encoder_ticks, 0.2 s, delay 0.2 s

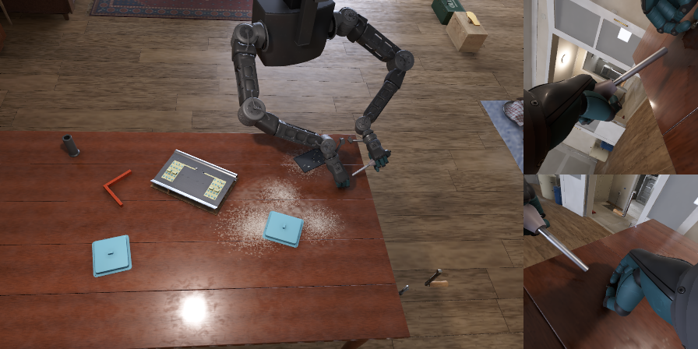R joints 64 17 -94 77 33 -47 82, 599 42 -3, -2 26 -97, 100 7 0, 3, tips 17 34 106, 18 60 108, 7 44 72, -10 41 65. L joints 62 47 -103 99 -23 -60 85, 622 234 44, 60 34 -73, -80 33 -51, 0, tips 36 -63 103, 19 -35 71, 5 -34 71, -9 -31 65. Torso joints 402. Base. Camera 1374 -792 1419, -53 28 -80, 37 92 8
2774,2245,980,2918,2428,1517,2985,3,17,34,106,18,60,108,7,44,72,-10,41,65,2758,2588,879,3177,1781,1361,3010,0,36,-63,103,19,-35,71,5,-34,71,-9,-31,65,402,0,0,2048

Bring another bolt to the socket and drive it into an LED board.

2805,2207,950,2907,2426,1401,2950,3,17,33,106,18,60,108,7,43,74,-10,41,65,2752,2540,871,3147,1790,1337,3017,0,35,-64,102,21,-45,57,5,-47,59,-10,-43,51,402,0,0,2048
